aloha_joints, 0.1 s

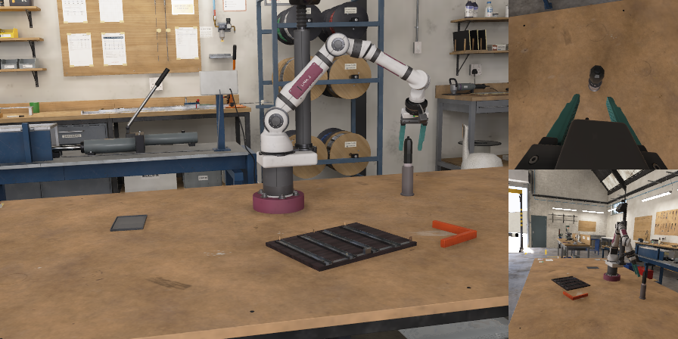R joints -76 35 86 6 74 -122, 12 460 180, -39 9 -92, 27 96 -2, 51. Camera 1698 -378 447, -97 17 -18, 18 98 -3
[-1.331, 0.603, 1.503, 0.108, 1.287, -2.124, 0.64]

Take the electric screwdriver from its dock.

[-1.349, 0.625, 1.525, 0.172, 1.220, -2.135, 0.64]
